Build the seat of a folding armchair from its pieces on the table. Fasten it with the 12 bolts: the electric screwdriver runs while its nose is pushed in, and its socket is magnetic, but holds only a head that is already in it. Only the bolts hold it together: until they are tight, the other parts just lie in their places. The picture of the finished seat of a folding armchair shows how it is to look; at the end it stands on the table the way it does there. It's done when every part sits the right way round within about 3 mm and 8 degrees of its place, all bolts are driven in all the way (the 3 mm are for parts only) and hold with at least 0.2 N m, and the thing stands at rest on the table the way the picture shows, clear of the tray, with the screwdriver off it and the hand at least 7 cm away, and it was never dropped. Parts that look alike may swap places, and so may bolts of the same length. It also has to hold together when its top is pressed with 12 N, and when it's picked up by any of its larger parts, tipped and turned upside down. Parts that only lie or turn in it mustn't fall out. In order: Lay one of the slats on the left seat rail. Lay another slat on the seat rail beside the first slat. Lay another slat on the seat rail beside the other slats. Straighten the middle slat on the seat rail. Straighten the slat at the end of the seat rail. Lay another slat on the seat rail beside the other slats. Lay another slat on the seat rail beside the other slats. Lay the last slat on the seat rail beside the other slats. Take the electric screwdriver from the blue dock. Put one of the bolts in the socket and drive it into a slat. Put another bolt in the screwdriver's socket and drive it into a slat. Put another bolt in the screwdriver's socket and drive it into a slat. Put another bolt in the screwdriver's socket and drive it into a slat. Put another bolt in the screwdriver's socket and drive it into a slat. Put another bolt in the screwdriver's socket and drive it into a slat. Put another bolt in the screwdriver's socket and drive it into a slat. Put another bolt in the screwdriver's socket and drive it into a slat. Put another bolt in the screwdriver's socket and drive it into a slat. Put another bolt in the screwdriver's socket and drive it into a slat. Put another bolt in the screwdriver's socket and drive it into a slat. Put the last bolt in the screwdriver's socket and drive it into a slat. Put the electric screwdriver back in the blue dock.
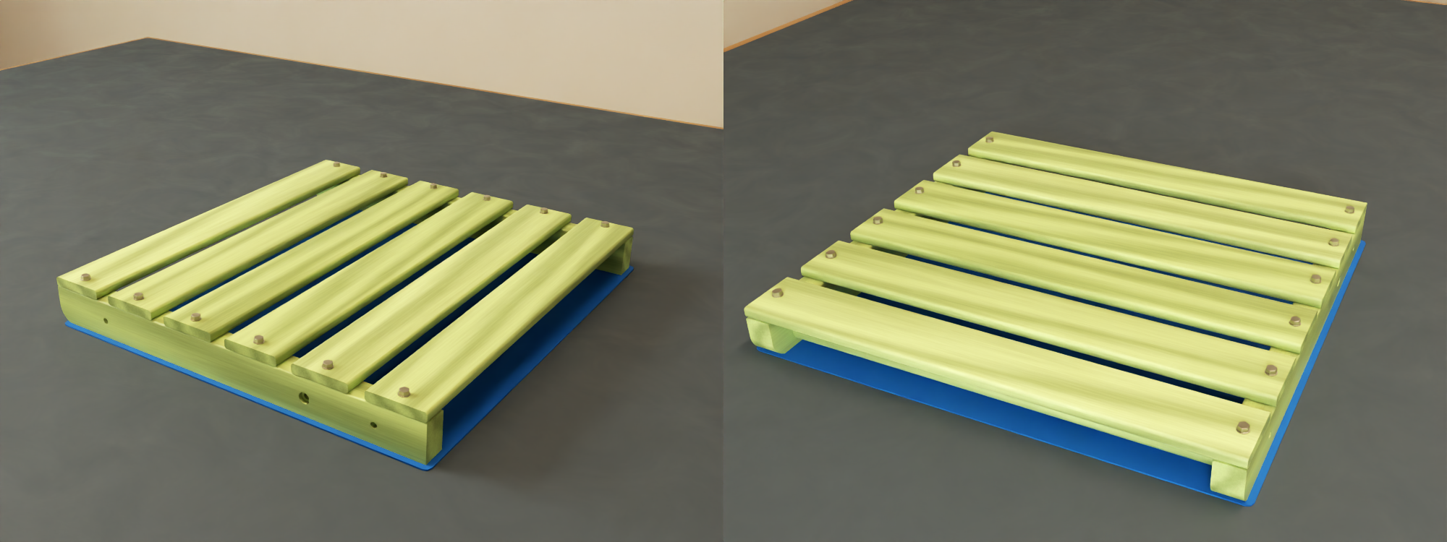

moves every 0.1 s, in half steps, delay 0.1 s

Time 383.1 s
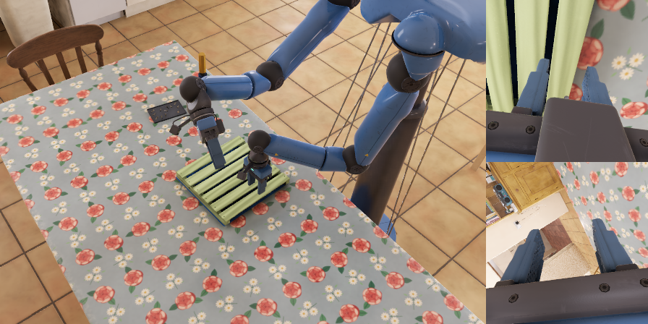C547 R489746477536555424493582556058e526739570 L518829525500600501565500424042e597781519

R502446501e500446500 L502446501e502444501
R502440501e500438500 L502440501e502438501
R500438500e501434502 L500438500e502430501
R500442500e503432503 L498442499e502426501
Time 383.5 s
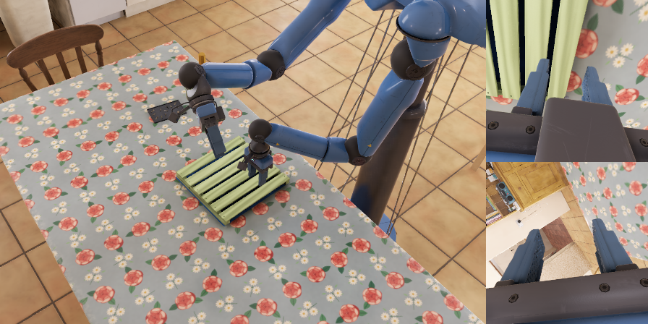C547 R489733477536555425493582556058e525727570 L518816526500600501565500424042e596771519

R501448502e505436506 L500448500e504424499
R501458502e507442506 L500456500e506428500
R502470501e507454506 L500470500e506440500
R502486501e507470506 L500486500e506456500
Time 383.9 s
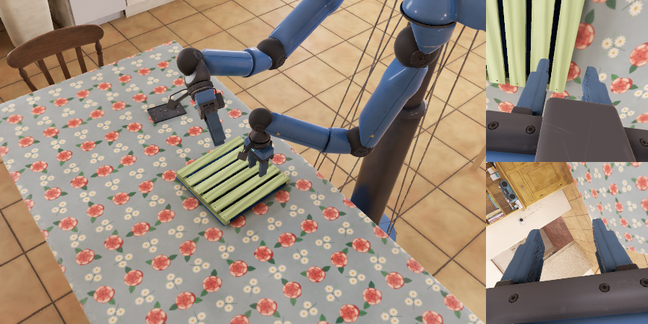C547 R489724477536555425493582557058e525717570 L518806525500600501565500424042e596761519

L502496501
hold
hold
hold
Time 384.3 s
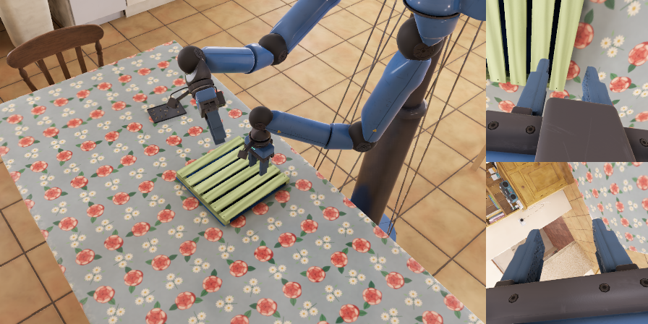C547 R489724477536555424493582556058e526716570 L518806526500600501565500424042e597758519

hold
hold
B502496498
B506487494
